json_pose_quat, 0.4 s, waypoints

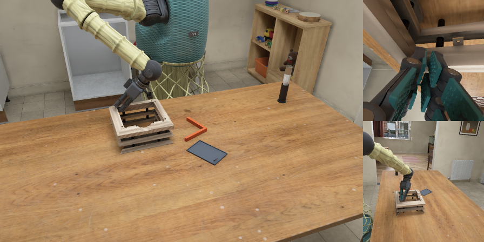R 518 -546 128, -35 -54 -77, 79 -61 6, 6. Base. Camera 1705 -862 816, -74 39 -54, 46 89 1
{"arm": {"position": [0.518, -0.546, 0.128], "rotation": [0.175, 0.847, 0.408, -0.293], "gripper": 0.006}, "base": [0.000, 0.000, 0.000]}

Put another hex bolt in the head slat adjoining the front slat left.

{"arm": {"position": [0.519, -0.547, 0.124], "gripper": 0.005}, "base": [0.000, 0.000, -0.001]}
